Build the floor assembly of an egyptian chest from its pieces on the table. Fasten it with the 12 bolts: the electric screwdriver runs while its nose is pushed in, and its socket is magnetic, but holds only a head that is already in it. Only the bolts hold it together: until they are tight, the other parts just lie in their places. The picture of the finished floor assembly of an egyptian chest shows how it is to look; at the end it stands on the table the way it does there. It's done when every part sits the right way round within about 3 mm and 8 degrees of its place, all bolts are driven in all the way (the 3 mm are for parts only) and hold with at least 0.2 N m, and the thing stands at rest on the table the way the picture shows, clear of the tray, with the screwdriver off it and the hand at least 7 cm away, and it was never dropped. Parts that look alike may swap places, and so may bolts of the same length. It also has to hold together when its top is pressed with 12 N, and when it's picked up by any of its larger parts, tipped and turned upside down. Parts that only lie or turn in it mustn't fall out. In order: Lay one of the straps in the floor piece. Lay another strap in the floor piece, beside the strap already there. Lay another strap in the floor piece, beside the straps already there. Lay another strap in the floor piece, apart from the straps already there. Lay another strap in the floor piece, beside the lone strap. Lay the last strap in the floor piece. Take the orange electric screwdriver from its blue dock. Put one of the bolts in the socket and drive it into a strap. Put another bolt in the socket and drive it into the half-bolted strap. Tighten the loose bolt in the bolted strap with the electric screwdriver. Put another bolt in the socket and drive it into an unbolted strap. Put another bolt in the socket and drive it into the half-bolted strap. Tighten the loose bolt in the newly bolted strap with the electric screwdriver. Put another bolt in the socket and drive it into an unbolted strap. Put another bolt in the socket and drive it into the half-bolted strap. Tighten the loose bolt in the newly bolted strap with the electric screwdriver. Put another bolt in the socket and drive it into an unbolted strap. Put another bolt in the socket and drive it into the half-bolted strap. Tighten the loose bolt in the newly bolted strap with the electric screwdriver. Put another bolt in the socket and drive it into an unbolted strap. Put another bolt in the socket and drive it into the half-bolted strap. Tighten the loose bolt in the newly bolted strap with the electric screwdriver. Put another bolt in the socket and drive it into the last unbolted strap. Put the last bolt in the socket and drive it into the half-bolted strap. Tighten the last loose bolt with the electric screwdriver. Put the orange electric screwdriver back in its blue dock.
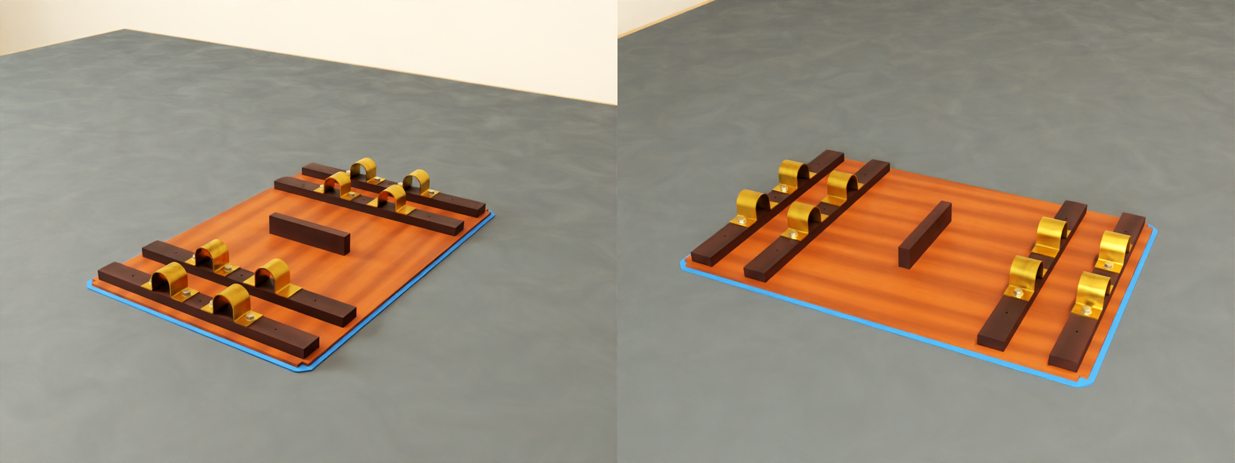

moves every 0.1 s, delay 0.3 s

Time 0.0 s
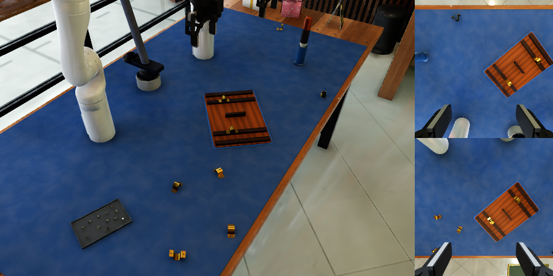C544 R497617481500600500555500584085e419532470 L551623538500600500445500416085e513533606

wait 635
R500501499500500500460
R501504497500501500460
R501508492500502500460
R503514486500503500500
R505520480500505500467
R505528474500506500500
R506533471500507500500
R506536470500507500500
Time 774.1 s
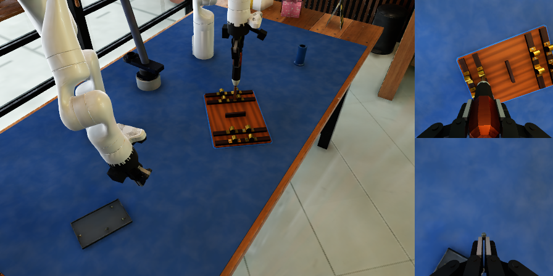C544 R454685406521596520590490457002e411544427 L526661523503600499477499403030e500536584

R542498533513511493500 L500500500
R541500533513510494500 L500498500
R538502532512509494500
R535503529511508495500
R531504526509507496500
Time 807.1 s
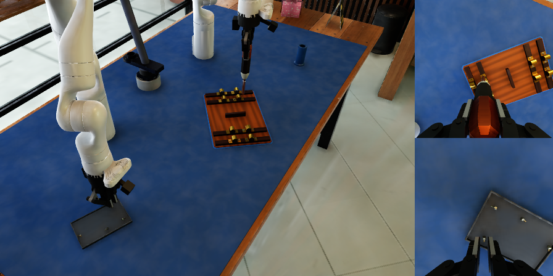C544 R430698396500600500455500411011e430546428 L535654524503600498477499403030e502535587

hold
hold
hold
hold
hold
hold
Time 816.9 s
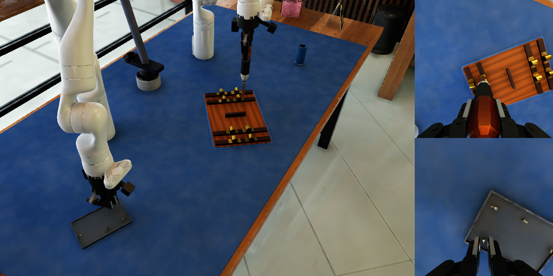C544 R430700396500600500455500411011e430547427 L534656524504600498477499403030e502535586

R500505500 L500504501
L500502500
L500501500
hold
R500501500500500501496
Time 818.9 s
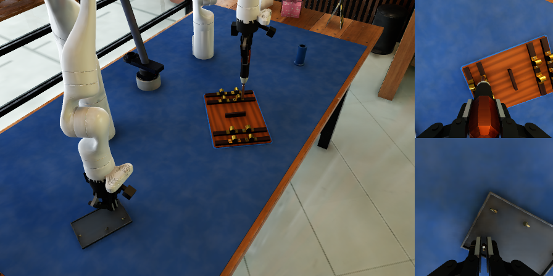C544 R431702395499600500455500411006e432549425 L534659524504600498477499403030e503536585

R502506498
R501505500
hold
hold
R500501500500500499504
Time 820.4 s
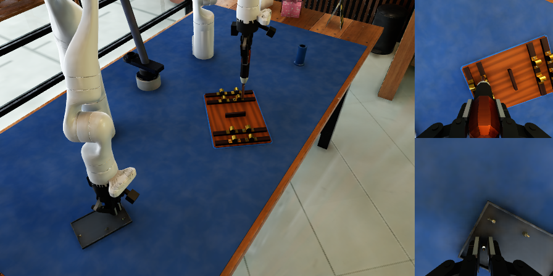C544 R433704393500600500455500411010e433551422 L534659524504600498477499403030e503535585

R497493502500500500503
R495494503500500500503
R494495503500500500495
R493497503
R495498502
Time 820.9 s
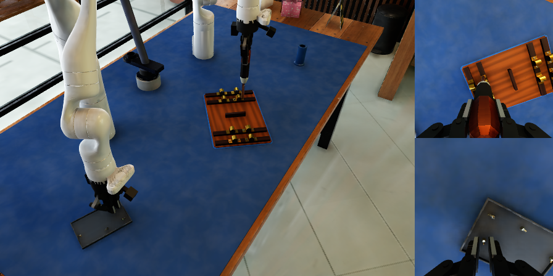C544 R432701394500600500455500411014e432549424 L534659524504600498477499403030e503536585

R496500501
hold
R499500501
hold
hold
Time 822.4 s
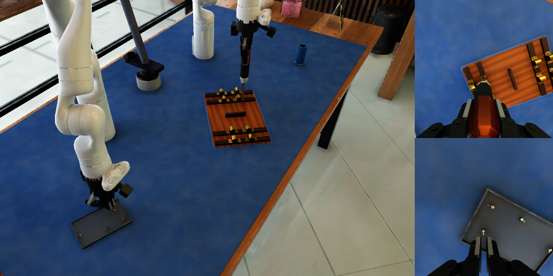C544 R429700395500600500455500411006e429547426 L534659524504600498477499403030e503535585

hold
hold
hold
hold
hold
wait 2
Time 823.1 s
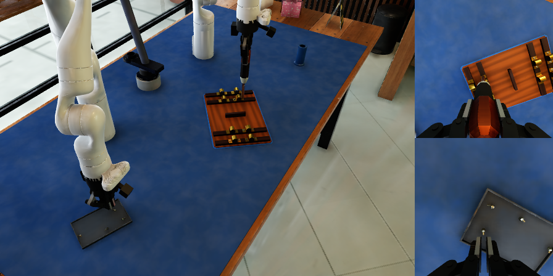C544 R429700395500600500455500411006e429547426 L534659524504600498477499403030e503535585

hold
hold
hold
hold
hold
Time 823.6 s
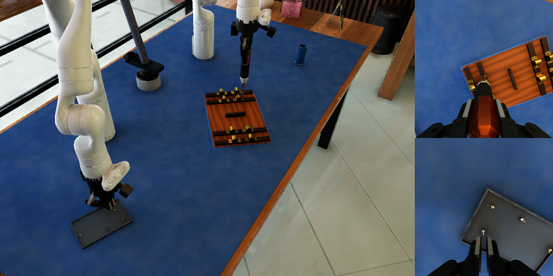C544 R429700395500600500455500411006e429547426 L534659524504600498477499403030e503535585

hold
hold
hold
hold
hold
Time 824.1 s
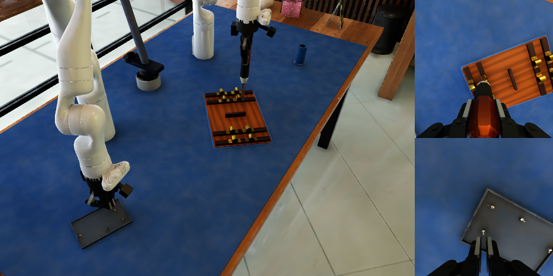C544 R429700395500600500455500411006e429547426 L534659524504600498477499403030e503535585

hold
hold
hold
hold
hold
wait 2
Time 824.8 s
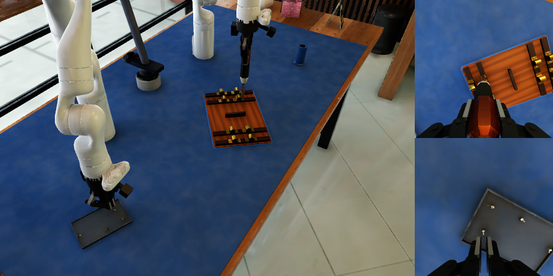C544 R429700395500600500455500411006e429547426 L534659524504600498477499403030e503535585

hold
hold
hold
hold
hold
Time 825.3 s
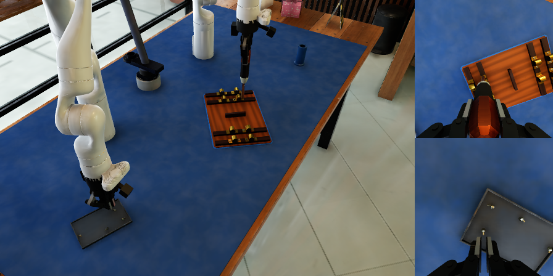C544 R429700395500600500455500411006e429547426 L534659524504600498477499403030e503536585

hold
hold
hold
hold
hold
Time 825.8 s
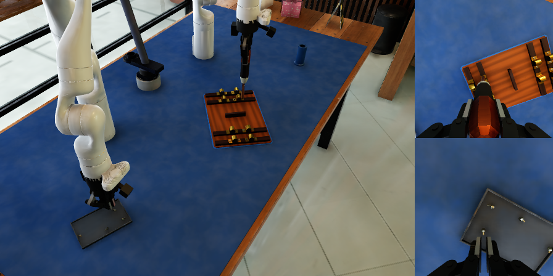C544 R429700395500600500455500411006e429547426 L534659524504600498477499403030e503535585

hold
hold
hold
hold
hold
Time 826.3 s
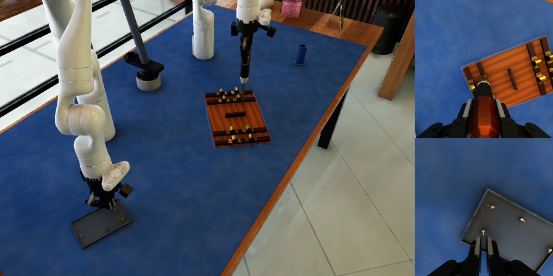C544 R429700395500600500455500411006e429547426 L534659524504600498477499403030e503535585

hold
hold
hold
hold
hold
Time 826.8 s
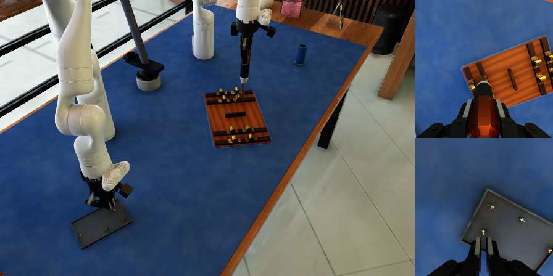C544 R429700395500600500455500411006e429547426 L534659524504600498477499403030e503535585

R500501500
R500502500 L500499499
R500504500500499501500e506503497
R500506501 L501499499
R500507501 L500500500
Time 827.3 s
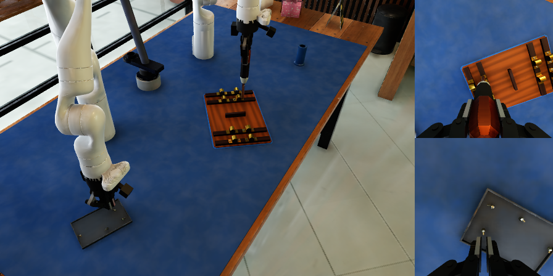C544 R429700395500600500455500411006e429548426 L534659524504600498477499403030e503535585

R499507500 L500501500
R500505499 L500501500
R500504500 L501501500
hold
R500502500
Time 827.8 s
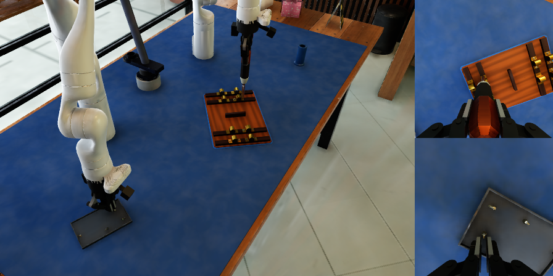C544 R429703395499600500456500410006e431549423 L534660524504600498477499403030e503536585

hold
R500502500500500500495
hold
hold
hold
hold
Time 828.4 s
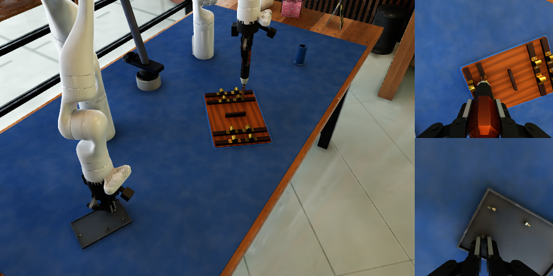C544 R429704395500600500456500410006e431550422 L534660524503600498477499403030e503536584

hold
R500501500
R500497500
R500493500
R500489500
R500490500
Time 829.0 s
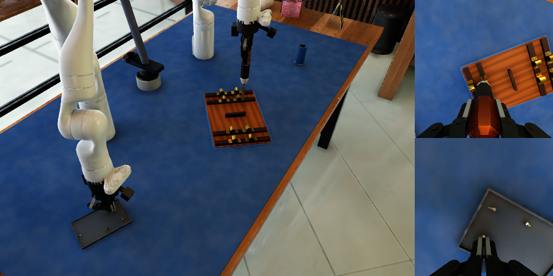C544 R429704395500600500456500410002e431550422 L534660524503600498477499403030e503536584

R500494500
hold
hold
hold
hold
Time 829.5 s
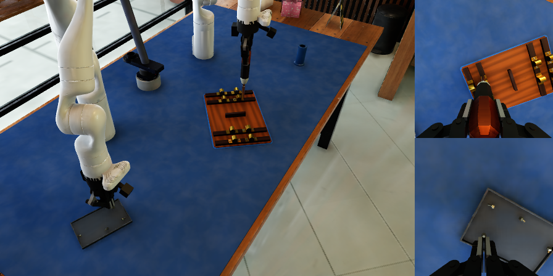C544 R429700395499600500456500410002e430547426 L534660524503600498477499403030e503536584

R500500500
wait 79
R501498500500499500500 L500501500
R502496501501498499500 L500502500
R507492504501496498500 L500503500
R511488508502494497500 L500505500
R519484513504490495500 L500505500
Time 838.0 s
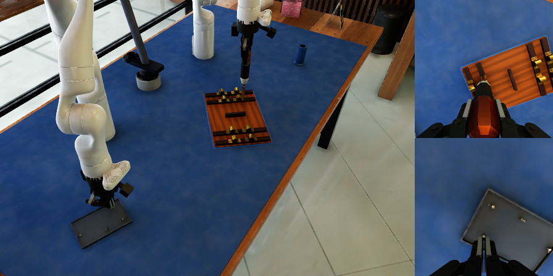C544 R429699395499600500456500410002e430547427 L534660524503600498477499403030e503536584

R526482517505486493500 L500505500
R532482521506482491500e490492512
R536482522506480489500 L500505501
R539484523506479488500
R538487523505480488500
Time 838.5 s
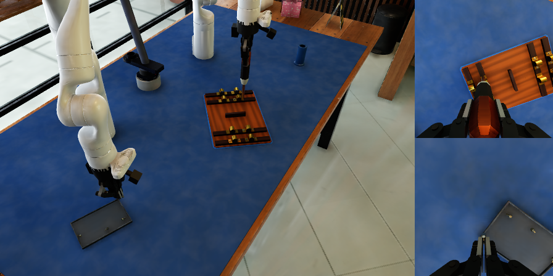C544 R437693400506600506470507405002e426543432 L534661524503600498477499403030e503536584

R538490523504480487500 L500505500
R538492523504480485500
R537494524504480485500
R536496524503481485500
R536499525502481484500
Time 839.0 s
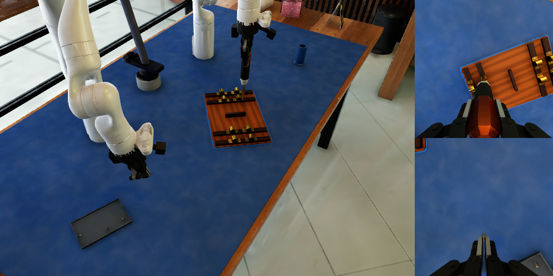C544 R456685413521596519509517402002e421541435 L535661524503600498477499403030e503536584

R536500525501482483500
R535502525501483483500 L500505500
R534503524500485485500
R531504522500487487500
R526503520500490489500
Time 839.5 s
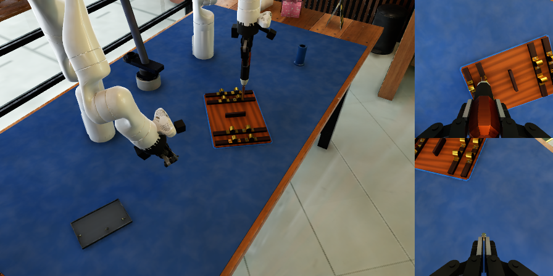C544 R476683426536587533548514413002e418545426 L535661524503600498477499403030e503536583

R519503517500494492500
R513502514500497495500
R509501510
R506500506
R503500504
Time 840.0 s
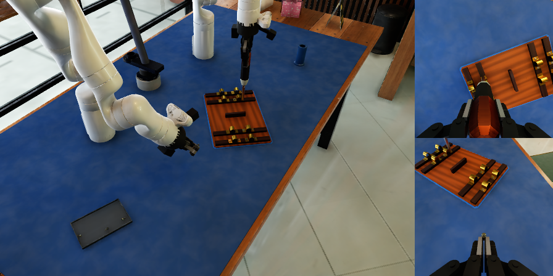C544 R490684437545579542567501426002e418553414 L535661524503600498477499403030e503536583

hold
hold
R500500500
hold
hold
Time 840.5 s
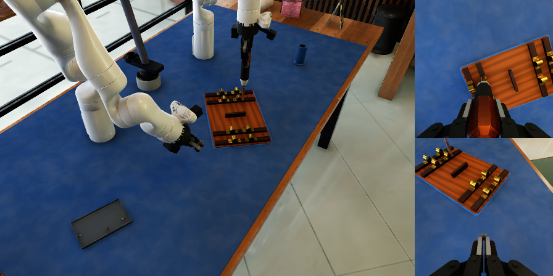C544 R493684440546578543568500426002e418554413 L535662524503600498477499403030e503536583

hold
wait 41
L499502500
L497500500
L499499500500500501500
L504500498502500505500
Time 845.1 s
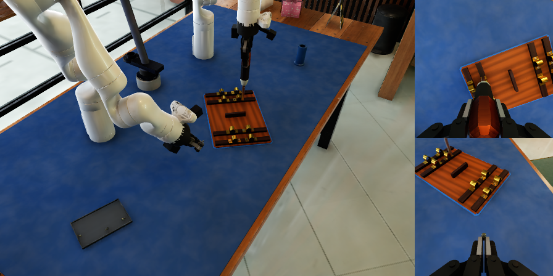C544 R493684440546578543568500426002e418554413 L535662524503600498477499403030e503536583

L512501495504500509500e514509478
L517502492505500512500
L521503491506500515500
L524505490507500517500
L526508490506500517500
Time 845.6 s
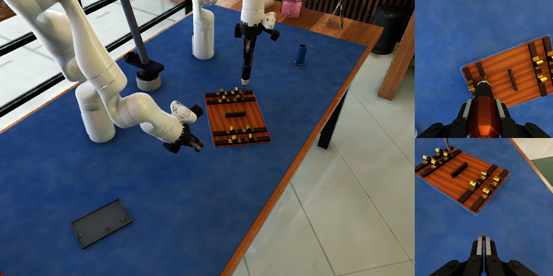C544 R493684440546578543568500426002e418553413 L537661523497600501477500403030e506538579

L526510490506500517500
L524512489506499516500
L522512490506499514500
L518511491504500512500
L514508493503500509500e526533484
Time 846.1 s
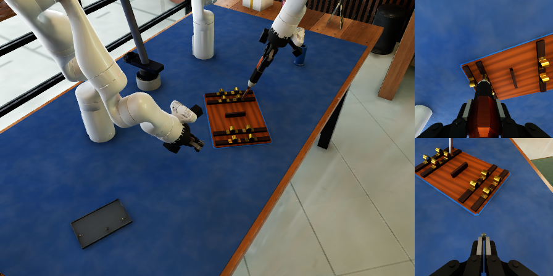C544 R493684440546578543568500426002e418553413 L550663518466593514476506403030e530554559

L510504495502500505500
L506497497
L503493498
L502491499
L502494499500500501500
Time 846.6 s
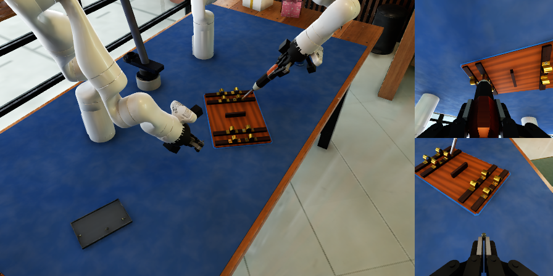C544 R493684440546578543568500426002e418553413 L558668514447582522474509404030e548574548

hold
hold
L500499500
hold
hold
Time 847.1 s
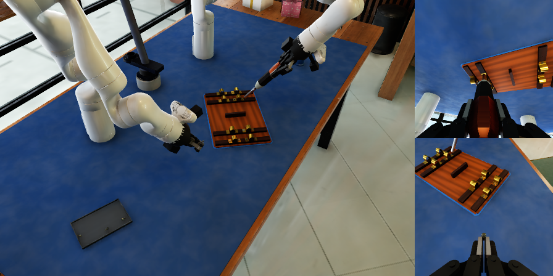C544 R493684440546578543568500426002e418554413 L559666514447582522474509404030e548574548

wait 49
L500498500
L501496500
L500492500
L497487500500500498500
L492484499500500495500
L484481498500501492500
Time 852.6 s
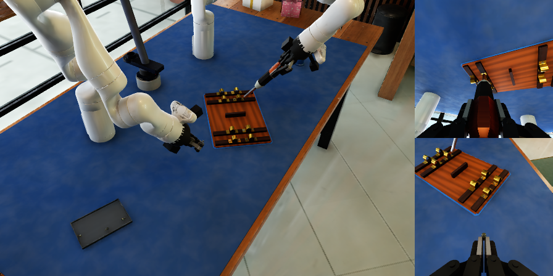C544 R493684440546578543568500426002e418554413 L559665514447582522474509404030e548574548

L475480499500502488500
L467481499499502485500
L461485500499502482500e439459518
L458489502499502481500
L459493502499502482500
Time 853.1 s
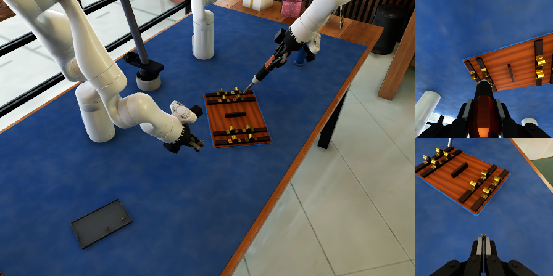C544 R493685440546578543568500426002e418554413 L553657513457588522475512404030e537563551

L465499501499502484500
L473505501500502488500
L481507501500501492500
L490507501500500496500
L495506500
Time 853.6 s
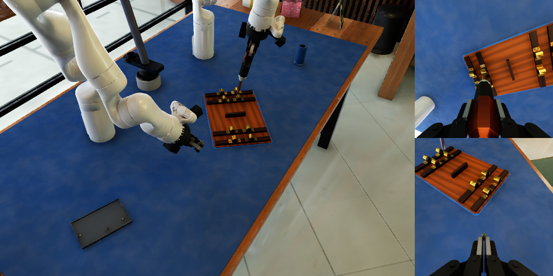C544 R493685440546577543568500426002e418554413 L533654514489597521476518404030e509546562

L499504499500500500500
hold
hold
hold
hold
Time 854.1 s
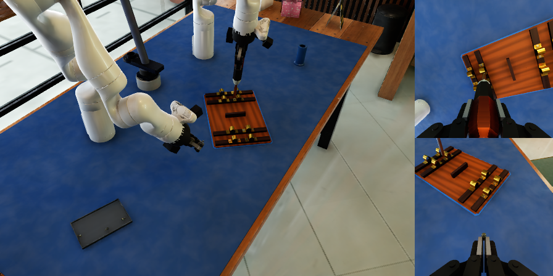C544 R493685440546578543568500426002e418554413 L527657514497598521477519405030e503545563

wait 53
L500500500
L500502501
L501504501
L501506501
L500505500
L500504500
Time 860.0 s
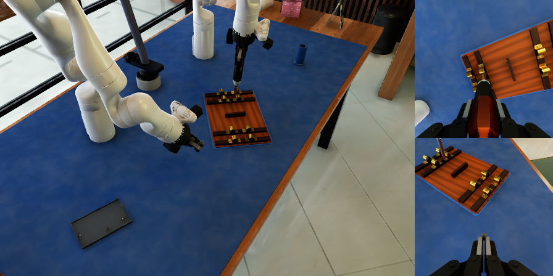C544 R493684440546578543568500426002e418554413 L528658514497598521477519405030e503545562

L500502500
L500502500
L500501501
L500501502
L500500504499500499500
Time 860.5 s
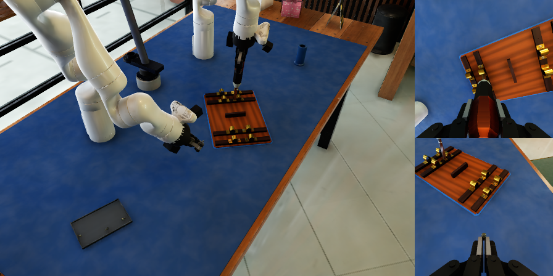C544 R493684440546578543568500426002e418554413 L528661514497598521477520405030e504546561

L499500506498500499500
L499499512495500499500
L499498517491500499500
L499498520489500498500
L498499519489500498500
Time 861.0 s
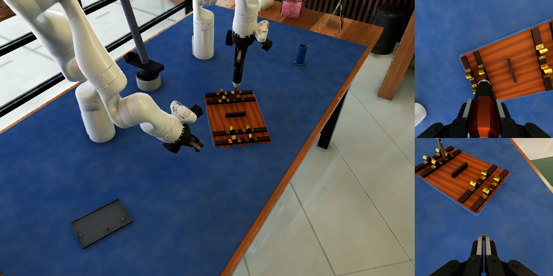C544 R493684440546578543568500426002e418554413 L528661516497598517477516404030e503544564

L499500512493500498500
L501501503
L501503498
L501504499
L501506501
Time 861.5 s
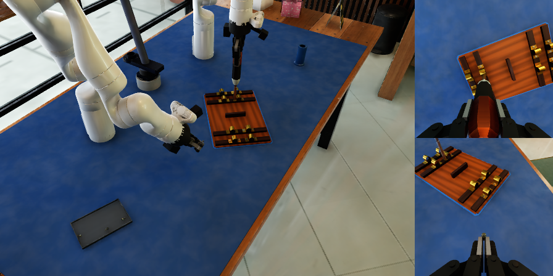C544 R493685440546578543568500426002e418554413 L527660524499600499477499403030e501536584

L501506500
hold
hold
hold
hold
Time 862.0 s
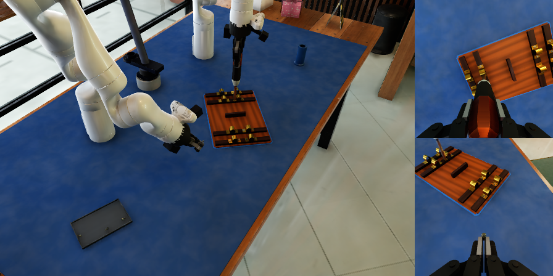C544 R493684440546578543568500426002e418554413 L527661523499600500477500403030e502536582

hold
hold
hold
hold
L500504500500500499500
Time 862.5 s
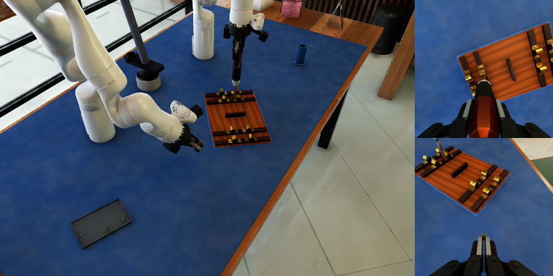C544 R493684440546578543568500426002e418554413 L527661523499600500477500403030e502536582

hold
hold
hold
hold
hold
